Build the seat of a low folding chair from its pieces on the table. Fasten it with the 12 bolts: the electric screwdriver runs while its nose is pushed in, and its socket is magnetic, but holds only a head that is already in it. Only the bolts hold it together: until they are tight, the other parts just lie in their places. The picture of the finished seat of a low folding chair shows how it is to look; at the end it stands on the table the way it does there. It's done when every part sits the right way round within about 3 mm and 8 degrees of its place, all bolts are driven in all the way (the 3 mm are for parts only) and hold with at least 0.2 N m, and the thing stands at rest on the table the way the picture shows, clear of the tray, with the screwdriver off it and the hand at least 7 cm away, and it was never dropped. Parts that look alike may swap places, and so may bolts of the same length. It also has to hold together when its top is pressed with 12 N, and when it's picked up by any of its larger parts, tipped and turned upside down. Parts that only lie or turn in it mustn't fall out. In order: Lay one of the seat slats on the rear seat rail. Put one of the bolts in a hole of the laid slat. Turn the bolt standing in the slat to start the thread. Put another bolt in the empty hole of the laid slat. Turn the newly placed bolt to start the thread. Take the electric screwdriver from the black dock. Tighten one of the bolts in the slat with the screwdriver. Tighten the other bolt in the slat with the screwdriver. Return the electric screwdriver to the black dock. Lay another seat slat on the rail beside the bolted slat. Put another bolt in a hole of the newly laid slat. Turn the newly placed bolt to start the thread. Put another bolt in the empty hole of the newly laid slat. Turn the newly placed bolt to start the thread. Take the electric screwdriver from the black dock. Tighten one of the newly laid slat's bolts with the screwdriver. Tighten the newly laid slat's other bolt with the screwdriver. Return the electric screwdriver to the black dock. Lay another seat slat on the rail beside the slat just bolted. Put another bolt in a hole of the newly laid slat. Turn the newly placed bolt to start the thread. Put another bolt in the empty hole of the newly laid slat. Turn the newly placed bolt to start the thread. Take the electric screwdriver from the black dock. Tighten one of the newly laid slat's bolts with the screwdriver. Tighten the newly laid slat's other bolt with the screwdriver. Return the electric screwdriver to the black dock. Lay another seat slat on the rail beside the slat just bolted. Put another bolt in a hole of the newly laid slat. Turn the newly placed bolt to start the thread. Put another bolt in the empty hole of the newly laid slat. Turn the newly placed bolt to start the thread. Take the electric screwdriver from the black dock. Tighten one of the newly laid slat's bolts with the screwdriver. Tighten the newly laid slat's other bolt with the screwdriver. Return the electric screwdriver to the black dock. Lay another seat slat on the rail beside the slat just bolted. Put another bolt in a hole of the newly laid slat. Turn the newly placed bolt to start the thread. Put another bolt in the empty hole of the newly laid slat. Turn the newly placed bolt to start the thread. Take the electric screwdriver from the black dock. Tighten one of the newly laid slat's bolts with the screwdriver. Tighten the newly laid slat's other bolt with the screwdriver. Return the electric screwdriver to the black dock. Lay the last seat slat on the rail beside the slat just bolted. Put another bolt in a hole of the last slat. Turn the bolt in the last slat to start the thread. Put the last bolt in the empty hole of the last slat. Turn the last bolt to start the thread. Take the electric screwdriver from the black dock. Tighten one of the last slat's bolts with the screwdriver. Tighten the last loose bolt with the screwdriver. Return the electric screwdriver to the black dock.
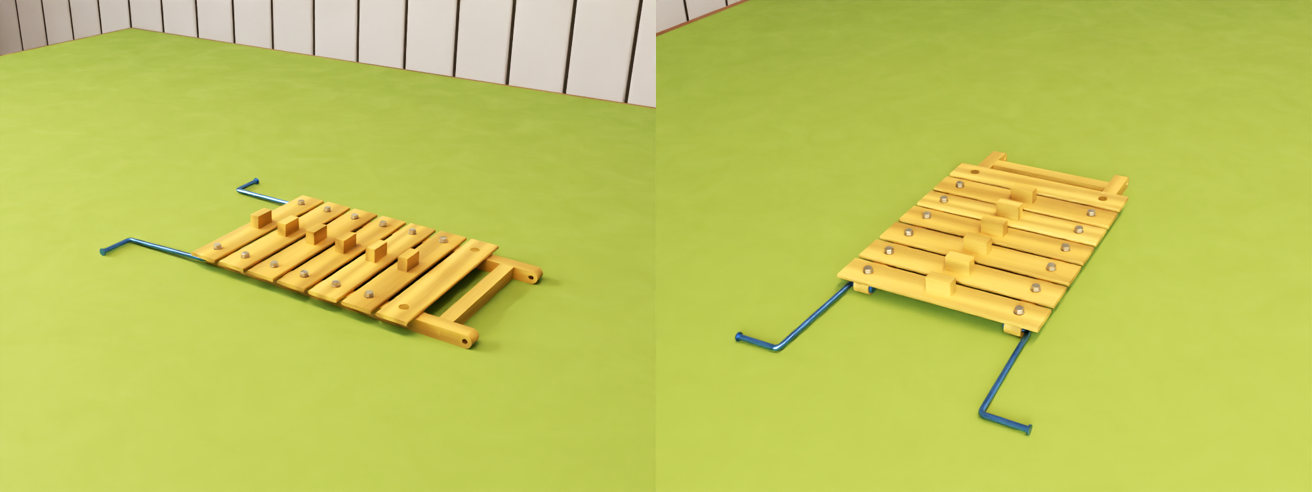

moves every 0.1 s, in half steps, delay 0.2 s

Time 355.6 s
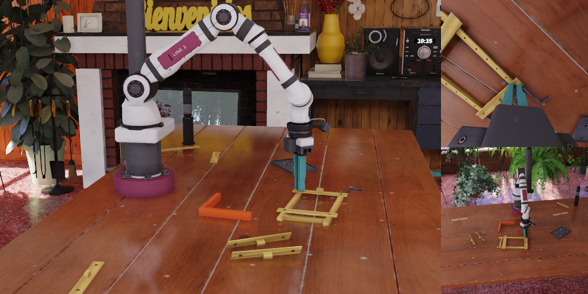C513 R553625650499600501474499596006

hold
hold
hold
R500500500500500500500
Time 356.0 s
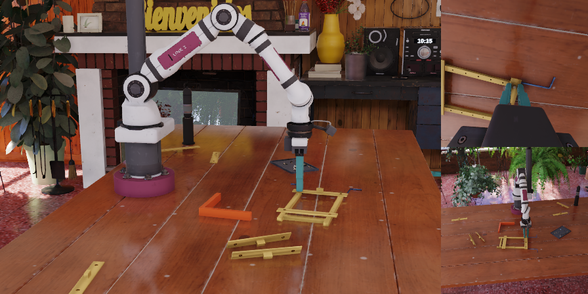C513 R554625649499600501517499599016

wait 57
R500498502
R502494502
R502488500
R502482502500498500500
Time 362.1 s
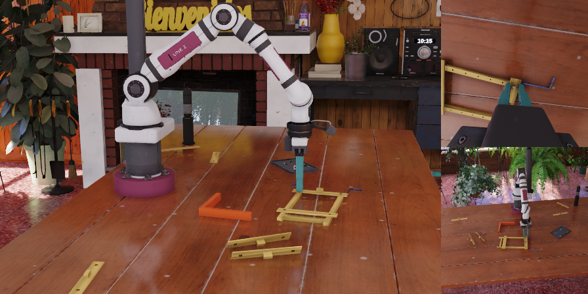C513 R554625650499600501517499599016

R502478513500494500500
R504472529500486500500
R508468553500474498500
R510466573500462498539
